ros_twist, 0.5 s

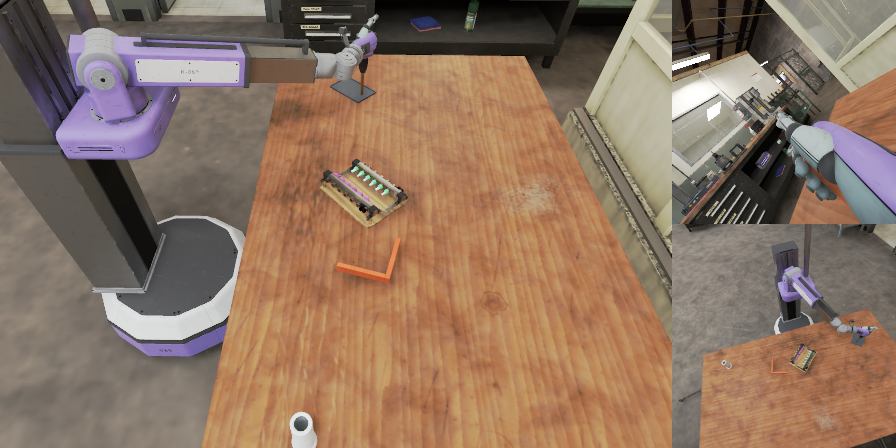R 703 445 972, -28 96 -6, 96 28 3, 0, tips 64 95 80, 22 30 63, 5 28 64, -11 29 68, -28 37 72. Base. Camera 653 -1021 1655, -1 66 -75, 100 2 0

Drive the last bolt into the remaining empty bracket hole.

twist: {linear: {x: -0.034, y: 0.036, z: 0.001}, angular: {x: -0.01, y: 0.01, z: 0.25}}
gripper: {position: 0.000}
thumb: {thumb_x: 0.000, thumb_y: 0.000, thumb_z: 0.000}
index: {index_x: 0.000, index_y: 0.000, index_z: 0.000}
middle: {middle_x: 0.000, middle_y: 0.000, middle_z: 0.000}
ring: {ring_x: 0.000, ring_y: 0.000, ring_z: 0.000}
little: {little_x: 0.000, little_y: 0.000, little_z: 0.000}
cmd_vel: {linear: {x: 0.000, y: 0.000}, angular: {z: 0.000}}
